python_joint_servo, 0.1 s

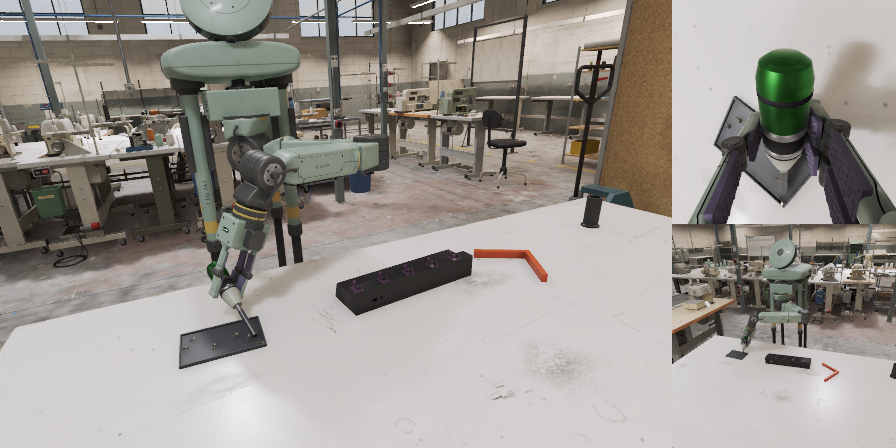R joints -53 90 86 121 80 70 87, 645 -159 64, 3 -42 -91, -43 81 -39, 37. Torso joints 604. Base. Camera 1355 -198 429, -87 35 -34, 39 92 -6
arm.servo_j([-0.920, 1.566, 1.502, 2.110, 1.403, 1.220, 1.516])
arm.gripper.move(0.037)
torso.move(0.604)
base.move(0.000, 0.000, 0.000)

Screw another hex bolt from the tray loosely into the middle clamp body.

arm.servo_j([-0.920, 1.570, 1.496, 2.110, 1.398, 1.223, 1.515])
arm.gripper.move(0.020)
